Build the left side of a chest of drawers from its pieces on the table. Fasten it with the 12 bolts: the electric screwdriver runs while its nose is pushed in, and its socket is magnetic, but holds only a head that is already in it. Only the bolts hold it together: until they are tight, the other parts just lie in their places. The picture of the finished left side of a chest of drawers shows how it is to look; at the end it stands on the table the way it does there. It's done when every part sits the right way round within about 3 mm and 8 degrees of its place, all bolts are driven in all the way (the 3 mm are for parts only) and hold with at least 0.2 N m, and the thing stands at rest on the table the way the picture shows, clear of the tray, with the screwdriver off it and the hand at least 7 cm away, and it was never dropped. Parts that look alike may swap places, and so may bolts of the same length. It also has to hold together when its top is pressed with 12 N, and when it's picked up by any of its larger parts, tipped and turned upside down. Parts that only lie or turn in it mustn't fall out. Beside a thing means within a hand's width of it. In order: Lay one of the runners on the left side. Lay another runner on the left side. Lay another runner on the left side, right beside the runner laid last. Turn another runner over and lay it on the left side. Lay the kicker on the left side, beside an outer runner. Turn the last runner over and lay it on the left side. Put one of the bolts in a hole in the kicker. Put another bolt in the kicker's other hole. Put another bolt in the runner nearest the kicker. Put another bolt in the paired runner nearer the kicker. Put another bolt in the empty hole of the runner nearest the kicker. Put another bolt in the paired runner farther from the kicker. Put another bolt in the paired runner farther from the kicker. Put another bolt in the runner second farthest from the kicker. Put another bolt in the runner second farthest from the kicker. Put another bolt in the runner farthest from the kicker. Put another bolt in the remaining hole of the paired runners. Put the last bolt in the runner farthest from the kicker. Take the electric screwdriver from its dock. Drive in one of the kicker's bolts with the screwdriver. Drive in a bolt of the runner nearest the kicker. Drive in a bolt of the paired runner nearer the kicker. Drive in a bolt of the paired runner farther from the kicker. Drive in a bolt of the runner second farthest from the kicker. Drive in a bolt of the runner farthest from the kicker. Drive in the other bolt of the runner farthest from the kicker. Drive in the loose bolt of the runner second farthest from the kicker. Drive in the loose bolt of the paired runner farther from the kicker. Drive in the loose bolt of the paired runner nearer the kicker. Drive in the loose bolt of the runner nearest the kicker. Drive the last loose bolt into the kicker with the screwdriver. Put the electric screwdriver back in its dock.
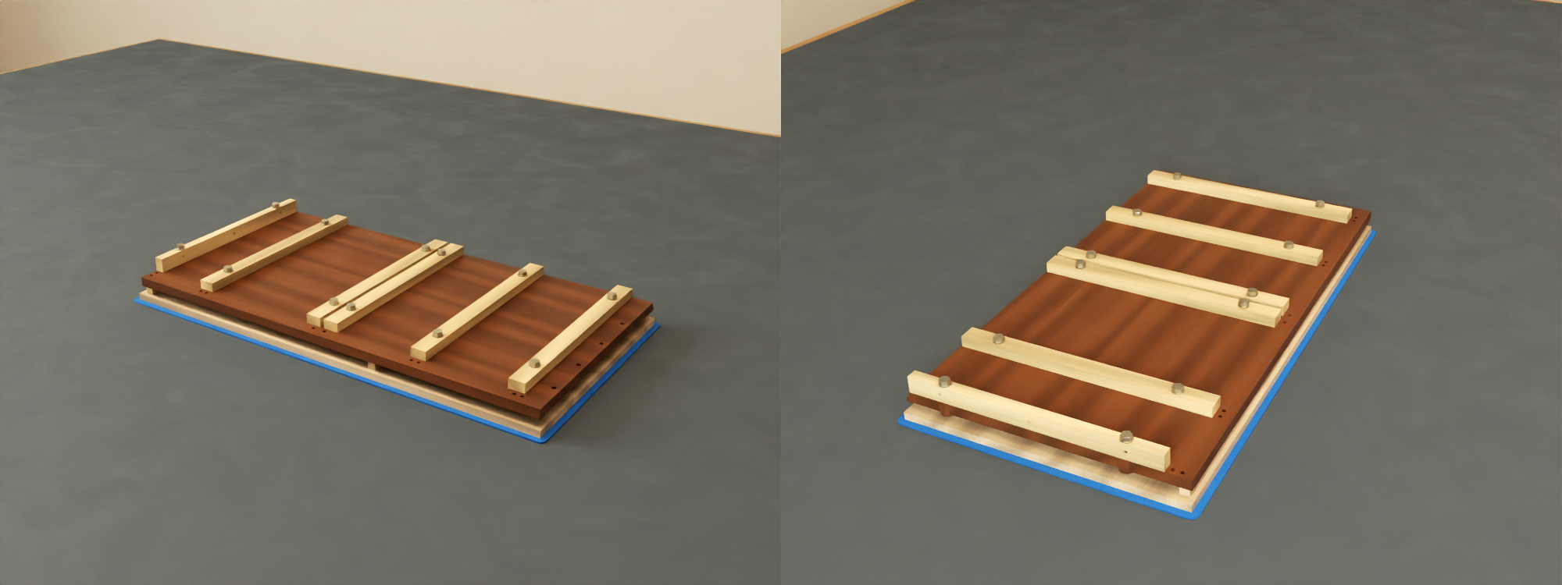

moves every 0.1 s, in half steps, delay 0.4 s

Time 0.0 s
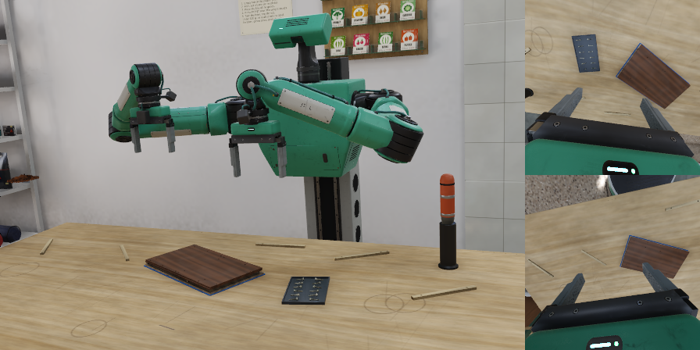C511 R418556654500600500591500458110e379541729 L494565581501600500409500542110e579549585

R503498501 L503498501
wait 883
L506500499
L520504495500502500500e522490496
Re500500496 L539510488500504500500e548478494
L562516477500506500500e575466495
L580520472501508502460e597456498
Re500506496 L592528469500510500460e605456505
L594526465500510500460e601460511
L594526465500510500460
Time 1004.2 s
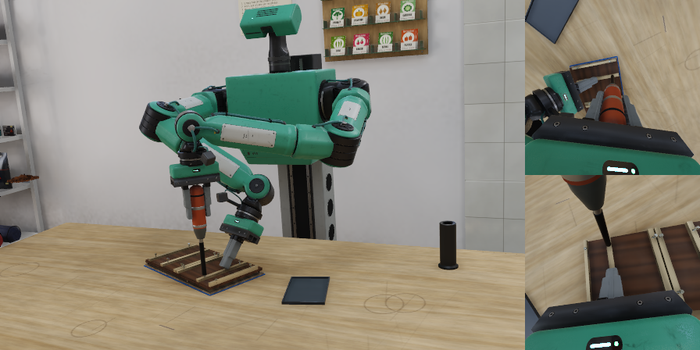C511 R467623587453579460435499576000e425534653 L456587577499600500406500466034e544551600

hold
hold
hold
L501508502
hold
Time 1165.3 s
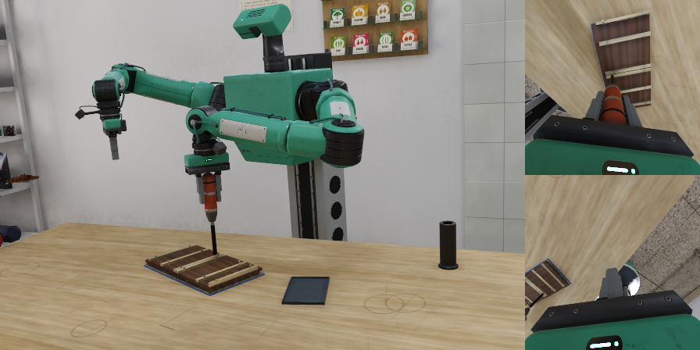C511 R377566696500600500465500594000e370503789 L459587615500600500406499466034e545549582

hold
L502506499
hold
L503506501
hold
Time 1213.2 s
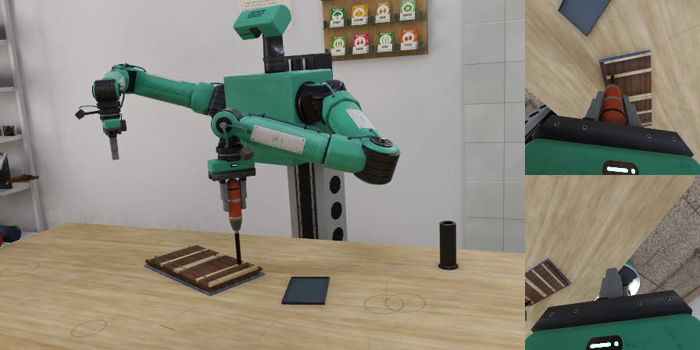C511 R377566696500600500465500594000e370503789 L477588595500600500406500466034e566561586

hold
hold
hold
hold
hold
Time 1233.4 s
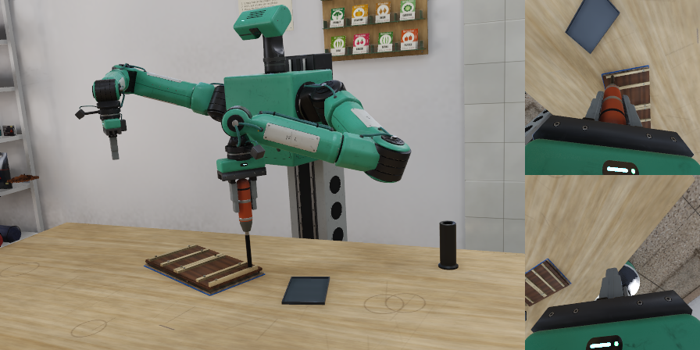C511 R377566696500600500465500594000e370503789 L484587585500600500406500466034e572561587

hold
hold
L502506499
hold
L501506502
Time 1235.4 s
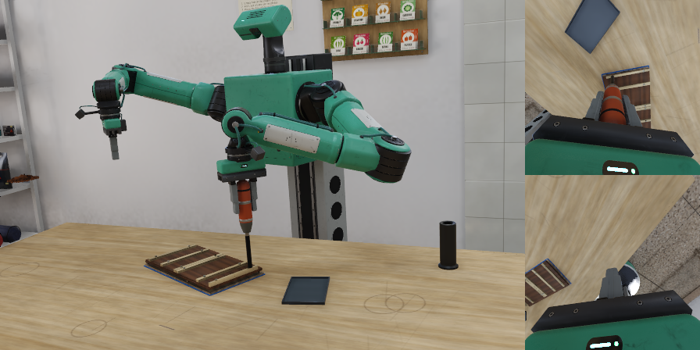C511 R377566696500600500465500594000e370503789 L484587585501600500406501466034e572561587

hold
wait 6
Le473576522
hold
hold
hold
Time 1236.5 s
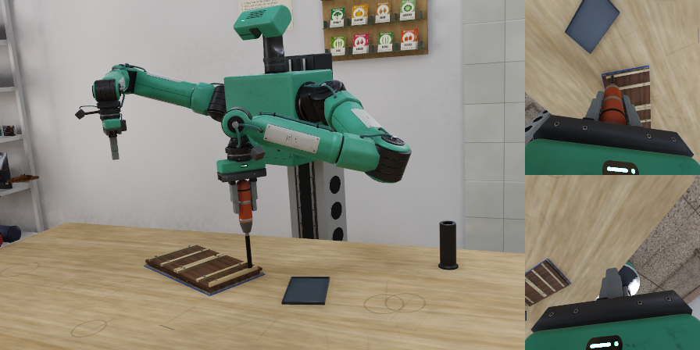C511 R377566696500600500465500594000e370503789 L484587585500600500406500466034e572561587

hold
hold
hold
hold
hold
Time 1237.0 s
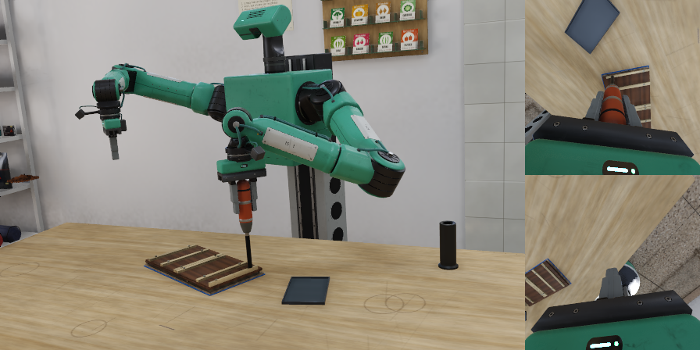C511 R377566696500600500465500594000e370503789 L484587585501600500406500466034e569570590

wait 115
L500496500e503492496
L500482500e504474489
L512464501e515454486
L527442500e531436485
L552440502498500501500e556424493
L578454500e587418505
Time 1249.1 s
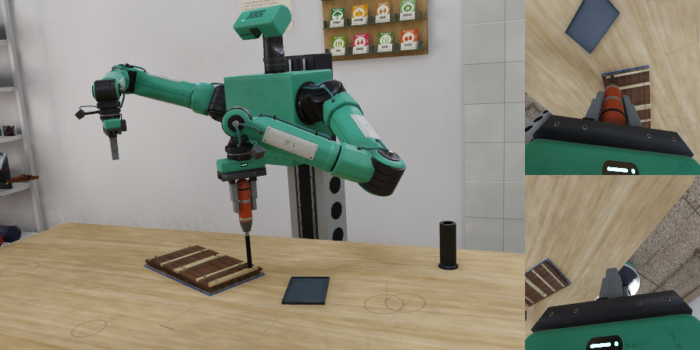C511 R377566696500600500465500594000e370503789 L484586585501600500406501466034e569569589

L592466498e602422517
L598472499
L598476499
L598478499
L598478499
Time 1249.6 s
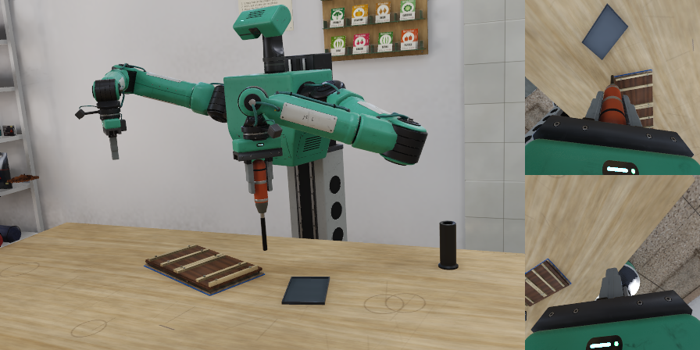C511 R377566696500600500465500594000e370503789 L497575584500600499406500466034e582551587

L598480499
L598480499
L596478500
L594480501
L596482500
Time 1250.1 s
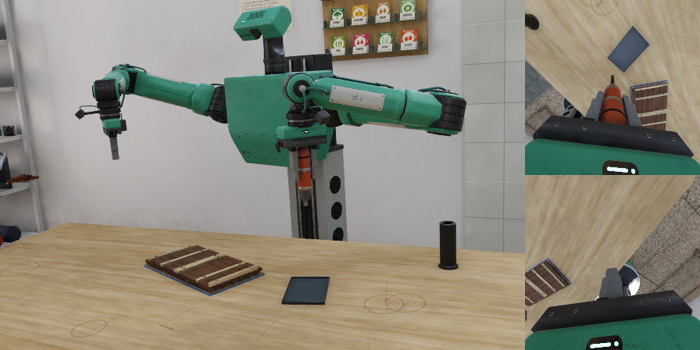C511 R377566696500600500465500594000e370504789 L524569583500600500406500466034e610537600

L596482500
L596482500
L596482500
L596482500
L596484500
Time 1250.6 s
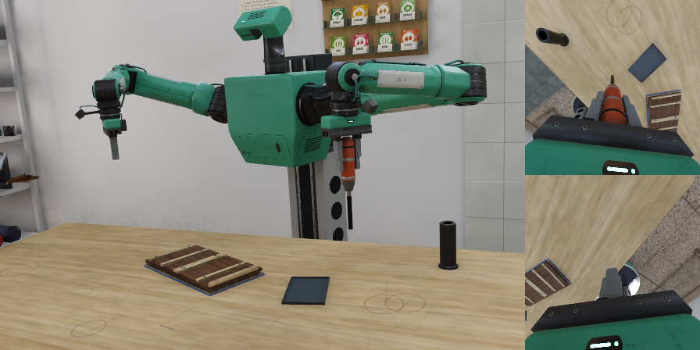C511 R377566696500600500465500594000e370504789 L548565583500600500406500466034e632522622

L597484502
L598486501501500497500
L598486501e516494557
L591488500
L587490500
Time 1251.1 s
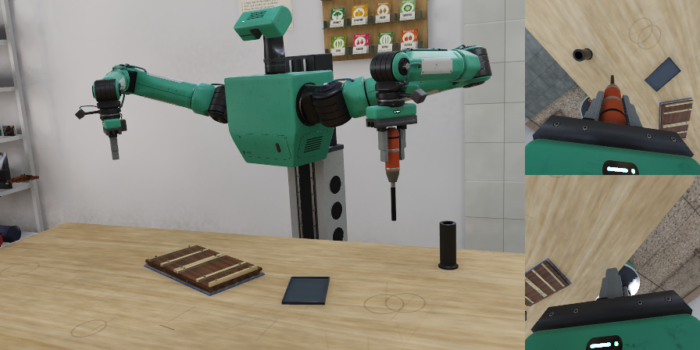C511 R377566696500600500465500594000e370504789 L577561582499600500406499466034e643512646

L569492500
L545494501
L523496502
hold
L501496502
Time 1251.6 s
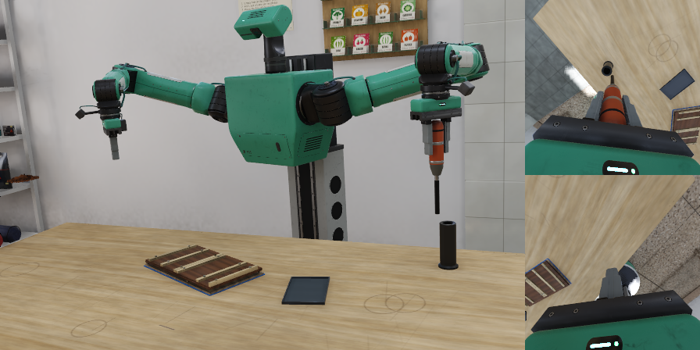C511 R377566696500600500465500594000e370503788 L601559582500600500406500466034e648510662

hold
hold
hold
hold
hold
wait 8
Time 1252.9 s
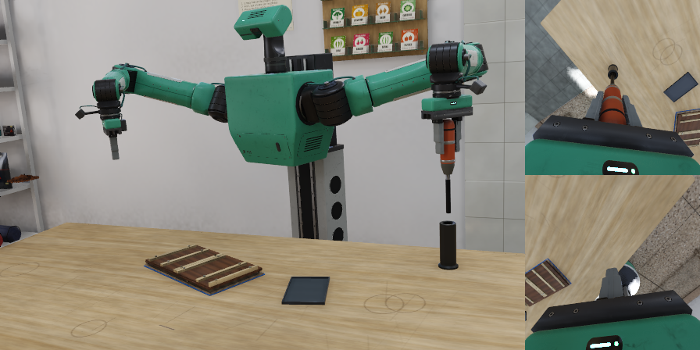C511 R377566696500600501465500594000e370503788 L607559581501600500406501466034e648509665

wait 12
L500498504
L499508503
L497520504
L497528504
L499532503
L499530503
L499530503e502512495
L499538503
L501546502
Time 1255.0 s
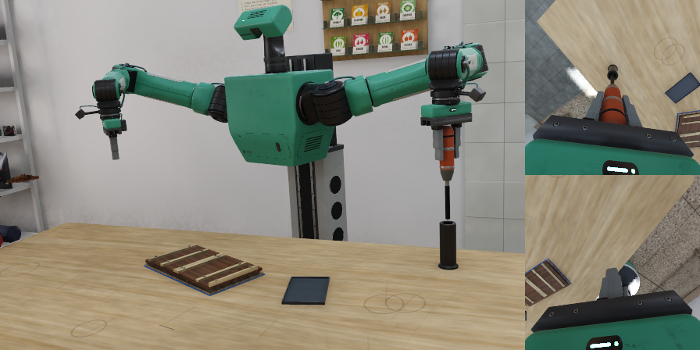C511 R377566696500600501465500594000e370503788 L607564581501600500406501466034e648510665

L500556504
L500562504
L500552504
L502538504e501510493
L499524503
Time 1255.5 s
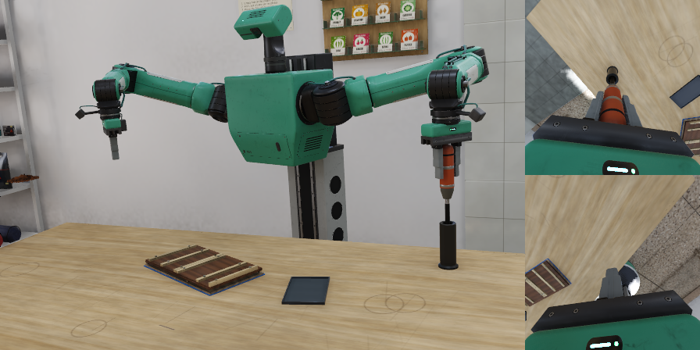C511 R377566696500600500465500594000e370503788 L607576581501600500406501466034e649512664

L499514503
L499510503
L499508503
hold
L499500503500500500526
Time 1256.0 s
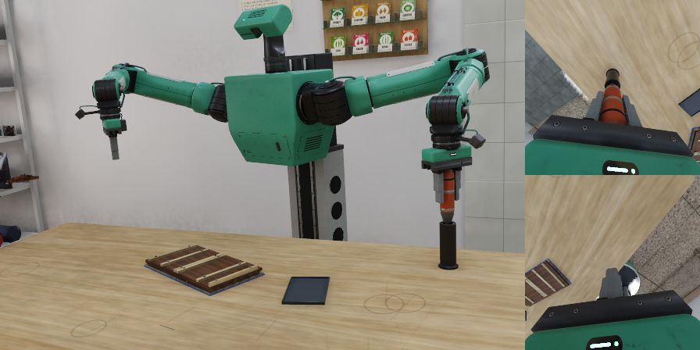C511 R377566696500600500465500594000e370503788 L607590581500600500406501466034e649514662

hold
hold
hold
hold
hold
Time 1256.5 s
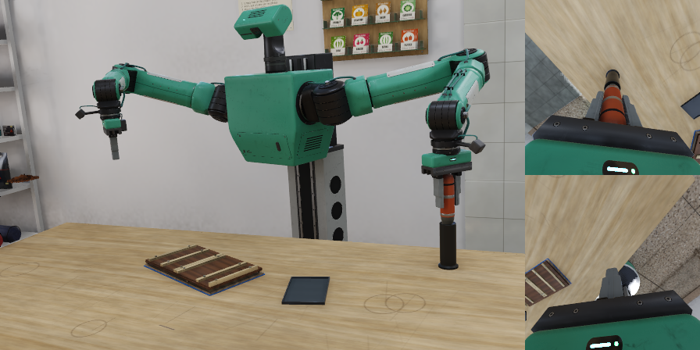C511 R377566696500600500465500594000e370503788 L607592581501600500406501466036e649514661

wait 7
L501496502
L501482502
L500466504
L500440504
L502420504e500494513
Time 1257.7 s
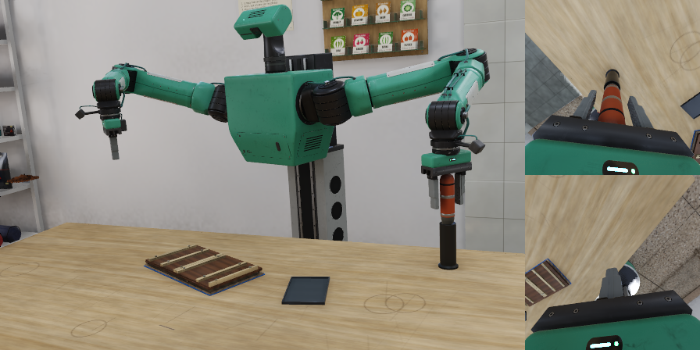C511 R377566696500600500465500594000e370503788 L606592581501600500406501466060e649514661

L502412504
L499412503
L498430501
L500456500
L501478502
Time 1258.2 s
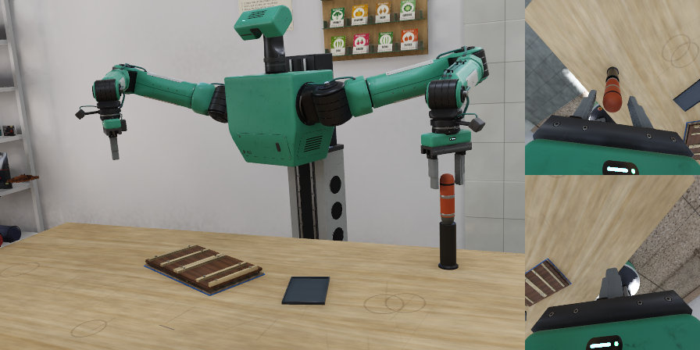C511 R377566696500600501465500594000e370503788 L607580582501600500406501466060e649512664

hold
hold
hold
hold
hold
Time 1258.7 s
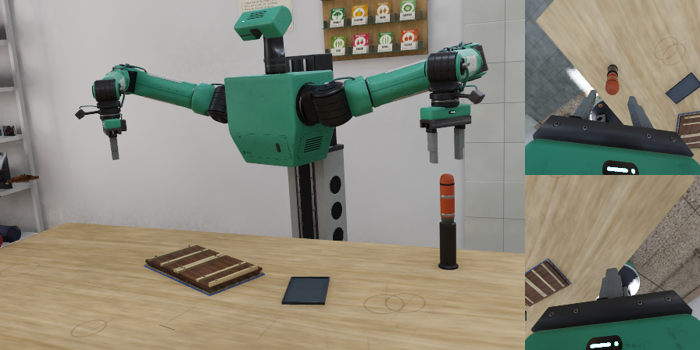C511 R377566696500600501465500594000e370504788 L606564581501600500406501466060e648510665

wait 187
R501498502500500500540
R501498502500500500540
R499500503500500500540
R499500503500500500526
hold
hold
hold
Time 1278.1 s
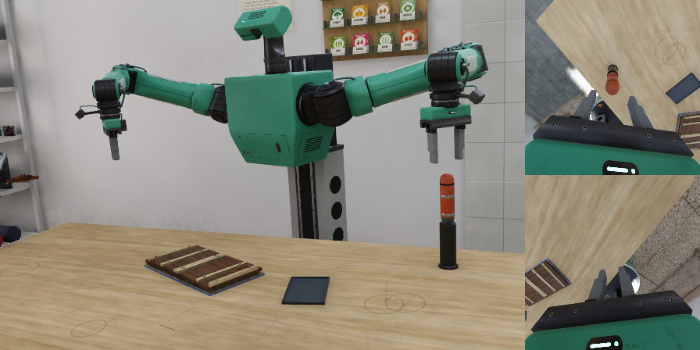C511 R377566696500600501465499594023e370503788 L606564582501600500406501466060e648510665

hold
hold
hold
hold
hold
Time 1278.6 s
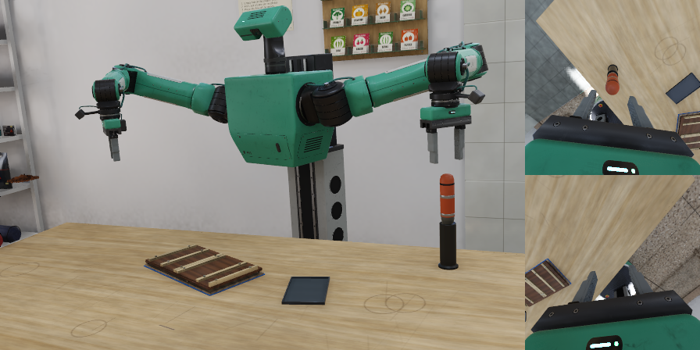C511 R377566696500600501465499594060e370504788 L606564581501600500406501466060e648510665

hold
hold
hold
hold
hold
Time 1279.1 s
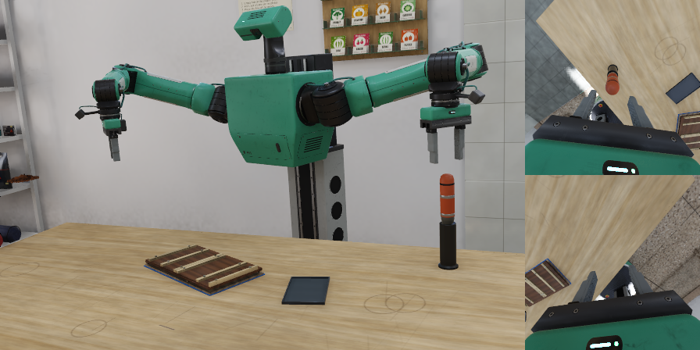C511 R377566696500600501465499594060e370504788 L606564581501600500406501466060e648510665

done
